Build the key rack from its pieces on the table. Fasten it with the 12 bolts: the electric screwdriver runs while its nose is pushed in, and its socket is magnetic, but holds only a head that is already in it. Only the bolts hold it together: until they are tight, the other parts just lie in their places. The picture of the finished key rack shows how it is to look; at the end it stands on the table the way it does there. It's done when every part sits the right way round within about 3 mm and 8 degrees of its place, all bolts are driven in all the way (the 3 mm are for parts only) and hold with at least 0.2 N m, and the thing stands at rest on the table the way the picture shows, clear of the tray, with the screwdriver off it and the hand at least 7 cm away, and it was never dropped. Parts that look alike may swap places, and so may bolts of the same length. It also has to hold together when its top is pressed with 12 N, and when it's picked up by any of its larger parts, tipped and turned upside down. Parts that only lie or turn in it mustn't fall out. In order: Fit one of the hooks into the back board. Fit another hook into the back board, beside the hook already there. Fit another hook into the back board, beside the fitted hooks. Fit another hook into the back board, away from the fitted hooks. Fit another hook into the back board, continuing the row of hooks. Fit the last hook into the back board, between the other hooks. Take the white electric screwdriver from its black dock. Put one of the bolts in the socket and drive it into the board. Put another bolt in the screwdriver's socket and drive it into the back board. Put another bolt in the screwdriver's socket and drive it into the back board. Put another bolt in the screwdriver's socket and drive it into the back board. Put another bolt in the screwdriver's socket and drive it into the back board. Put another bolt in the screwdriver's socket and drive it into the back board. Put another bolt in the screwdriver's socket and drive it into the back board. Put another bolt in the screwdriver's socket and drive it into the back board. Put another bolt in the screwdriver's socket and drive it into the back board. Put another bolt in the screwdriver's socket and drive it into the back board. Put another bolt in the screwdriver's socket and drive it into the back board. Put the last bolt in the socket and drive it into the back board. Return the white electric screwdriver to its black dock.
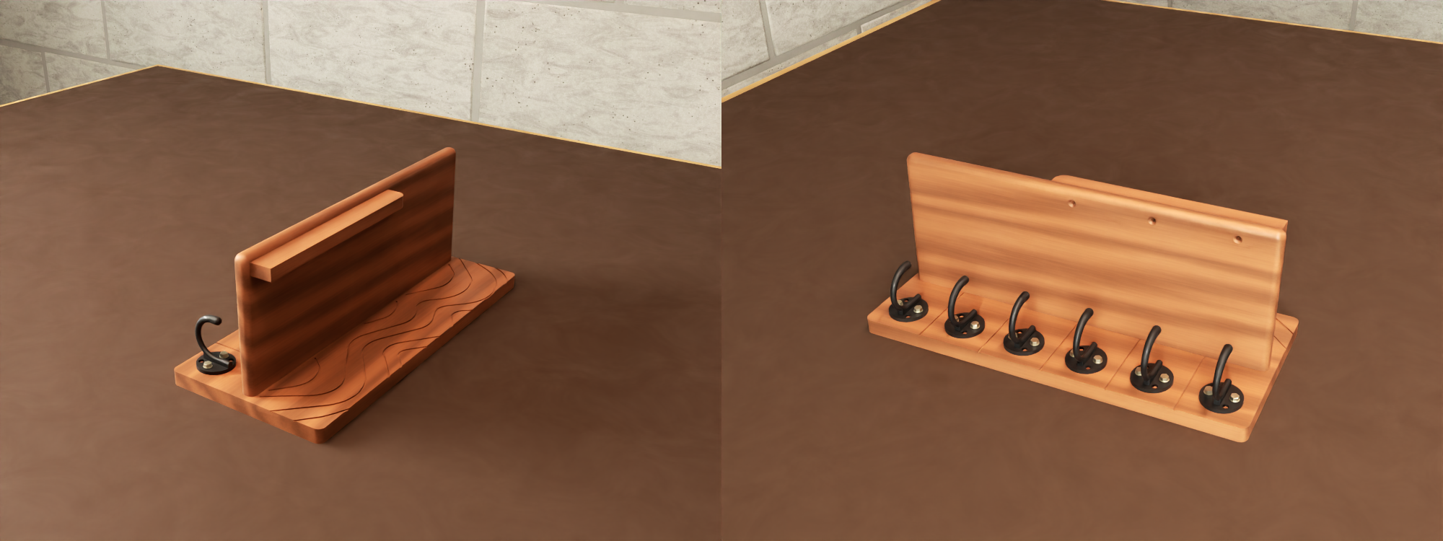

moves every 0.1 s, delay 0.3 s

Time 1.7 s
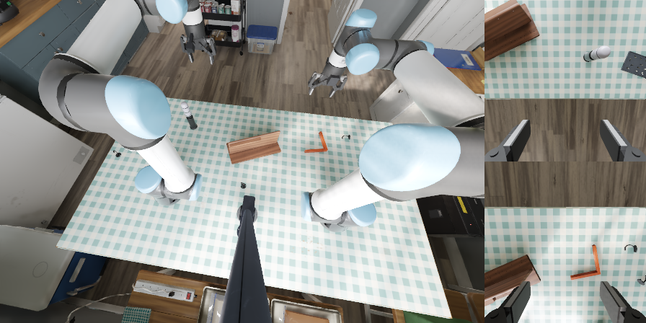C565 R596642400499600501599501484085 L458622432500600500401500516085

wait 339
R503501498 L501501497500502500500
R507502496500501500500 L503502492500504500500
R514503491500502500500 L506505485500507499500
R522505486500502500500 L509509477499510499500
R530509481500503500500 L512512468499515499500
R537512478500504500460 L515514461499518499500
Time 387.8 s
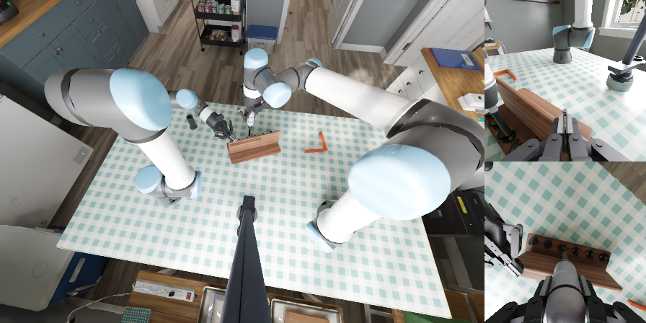C565 R514656378499600502588500547035 L492678363572537442437501423002

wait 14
R499498500 L500500500
R498495499500499500500 L500498501501500501500
R495490498500498500500 L499494505502500503500
R492483498500496500500 L498490512503500505500
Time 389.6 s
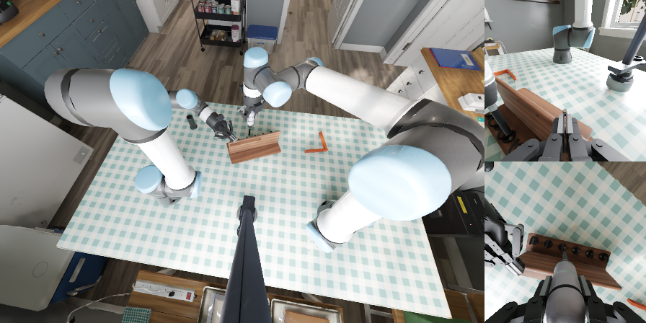C565 R514656378499600502588500547035 L492678363572537442437501423002

R488476497500495500500 L497488518505500507500
R484468495500494500500 L497487520506500508500
R481462494500492500500 L497489519506500507500
R480461495500492500500 L498493516505500506500
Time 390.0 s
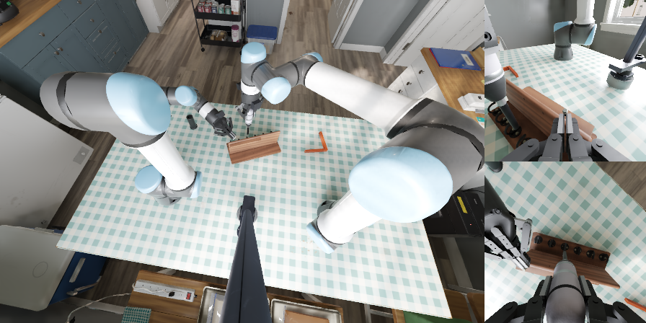C565 R511651378499600502586500551035 L492675366570543443437500423002

R480464495499492500500 L499496511504500504500
R482472496499493500500 L500498505
R485481497500494500500
R488488497500496501500
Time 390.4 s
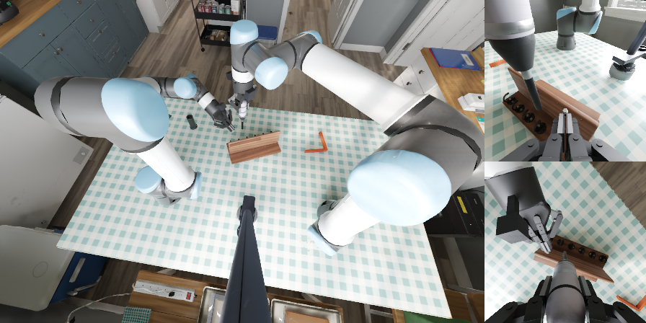C565 R503635375499600502580499560035 L491671374565555447437500423002

R492494497499498501500
R497499499499499500500
R499501500
R500500500
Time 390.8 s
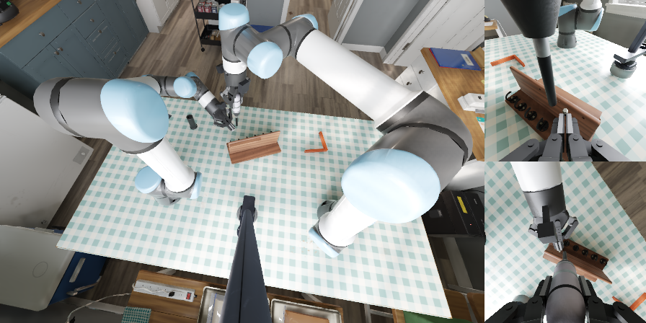C565 R497628374499600502575500566035 L491671374565556448437501423002

hold
hold
hold
hold
hold
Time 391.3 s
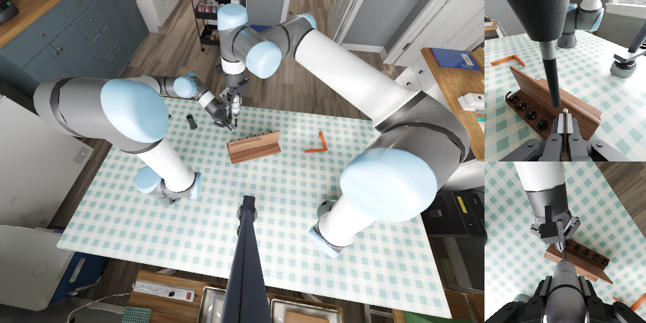C565 R496628374499600501575500566035 L491671374565556448437501423002

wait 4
R499501499
R497502497
R495503496
R495503496
R496503497500499500500
R498503499500498500500 L499499500
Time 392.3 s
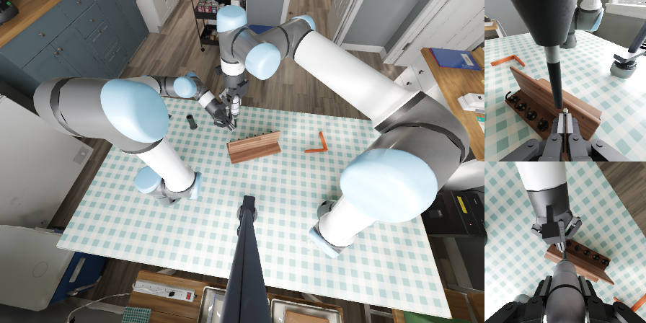C565 R495629373499600501575500566035 L491671374565556448437501423002

R499503500500497500500
R500501500500497500500 L500500500
R501500499500497500500
R502499499500497500500
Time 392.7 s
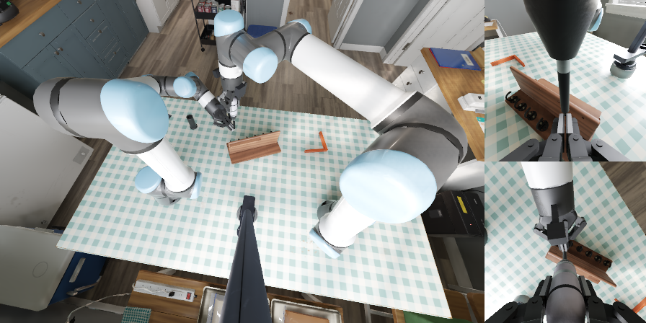C565 R494631372499600501573500568035 L490670374565556448437501422002

R502499500500497500500
R501499502500497500500
R500499502500497499500
R499499501
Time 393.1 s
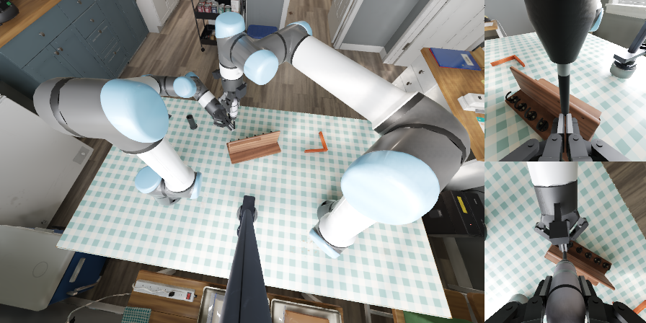C565 R494631372498600502570500571035 L491670374565555448437501422002

R499499500501504500500
R500500500501509500500
R501500500500512500500
R501500500500512500500
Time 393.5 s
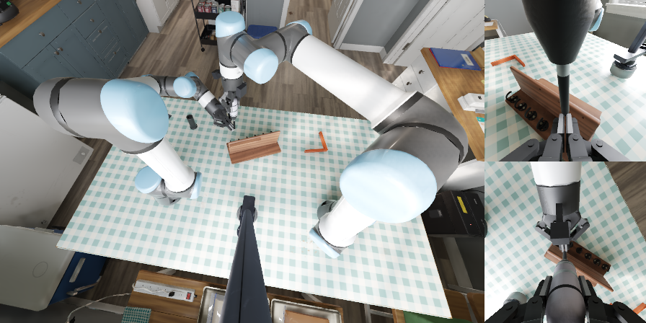C565 R494631372498600501568500573035 L491671374565556448437501422002

R500500500501509500500
hold
hold
hold
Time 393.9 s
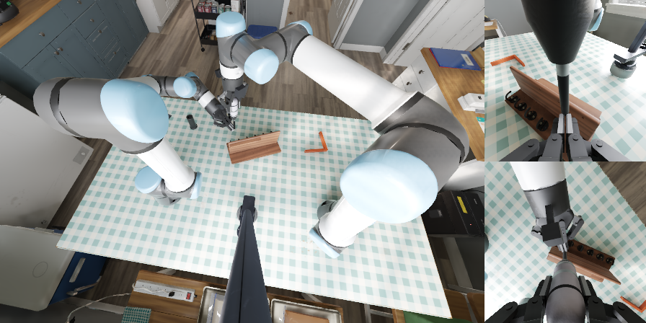C565 R494631372498600501580501560035 L491671374565556448437501423001

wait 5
L500500500500500500514
L500500500500500500504
hold
hold
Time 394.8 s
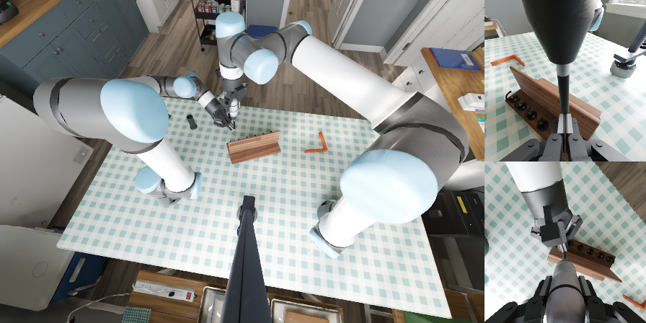C565 R494631372498600501581501559035 L491671374565556448437501422001

hold
R501498500 L499499501
R502499500 L496498503499500501500
R504503501 L489497506498499503500
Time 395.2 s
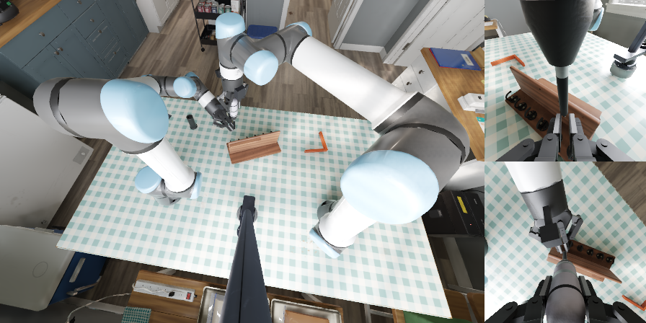C565 R494632372498600502581500559035 L491671374565556448437501422010

R507510503 L482497509497497505500
R511518505 L473498512495495509500
R514525506 L465500514493494512500
R517533506 L458501517492491516500
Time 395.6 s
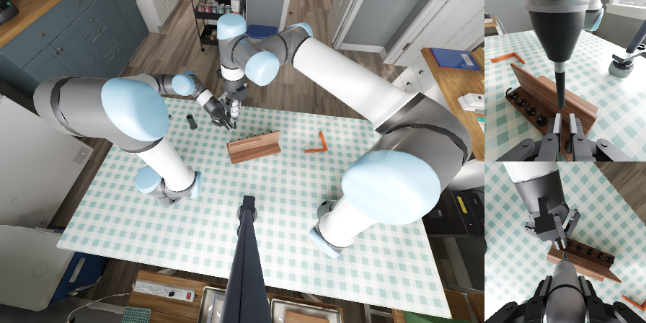C565 R496633373498600502581500559035 L487670376564557448438497422010

R519538506 L453502517490489519503
R518538505 L451505516490488521503
R515536504 L449508516490488522503
R511531503 L450508516490487522495
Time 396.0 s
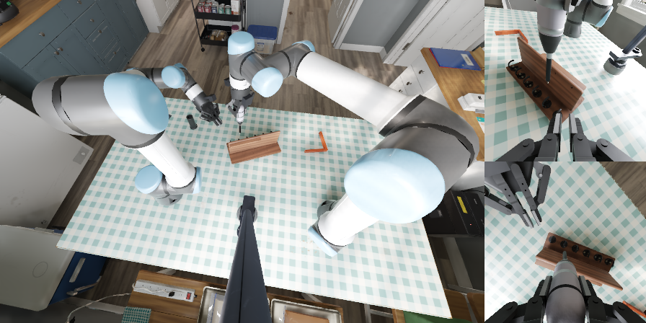C565 R502646375498600501581501559035 L471670383558563449451478416010

R507526502500500499500 L451508516491486522500
R504519501 L450510516492485522500
R502514500 L449512516493485522500
R500508500 L451513516494485522500
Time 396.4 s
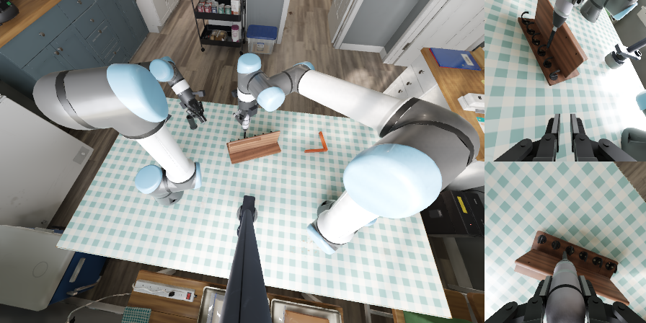C565 R508661377498600502581500559035 L450673390547572449478454414006

R500505500 L451513517495484522500
L451513518495484521500
L452513519496484521500
L453514518497483521500
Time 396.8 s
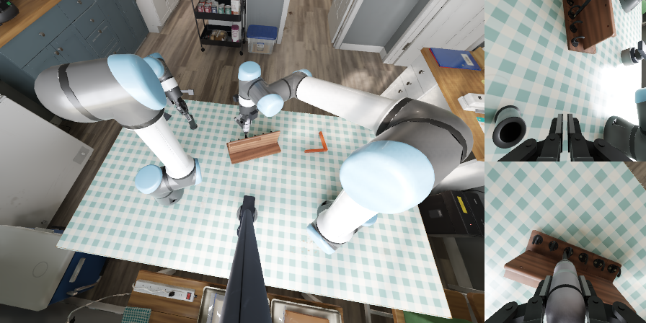C565 R509667377499600502581500559035 L428678398535580451515444418005

L452514517498482521500
L452515517499482521500
L450516517500482521500
L449516517501482520500
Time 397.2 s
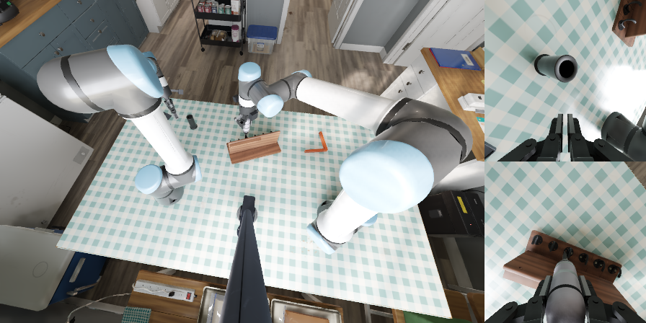C565 R509667377499600502581500559035 L407683406522586454551449430005

L449516517502481520500
L452518515503481520500
L457519513503483519500
L463520512503485516500
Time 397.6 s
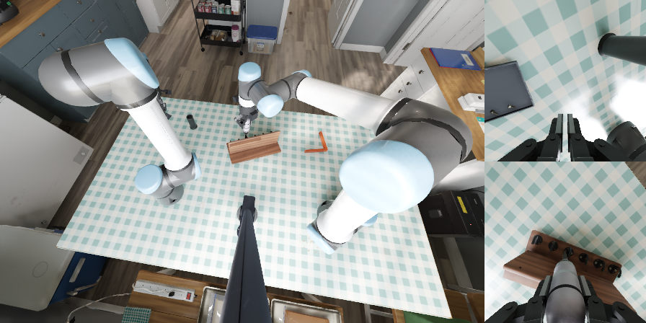C565 R509667377499600502581500559035 L386690413509590458580469449005

L470519510503488513500
L478517507503491510500
L486514504502494507500
L494511502501497504500
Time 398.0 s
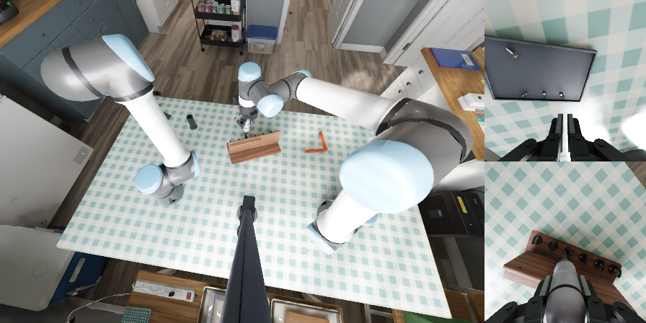C565 R509667377499600502581500559035 L368698419497592462595491470005

L498507501
hold
hold
L500500500
